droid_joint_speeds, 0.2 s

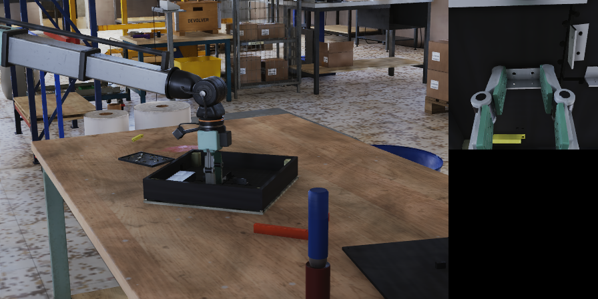R joints 44 80 219 217 -2 -79 -1, 682 -629 39, 0 -4 -100, 68 73 -3, 35. Torso joints 685. Base. Camera 23 -2330 583, 36 90 -25, 92 -38 -2

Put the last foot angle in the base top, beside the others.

[0.00, -0.01, 0.000, 0.000, 0.00, 0.01, 0.00, 0.74, 0.000, 0.000, 0.000, 0.00]
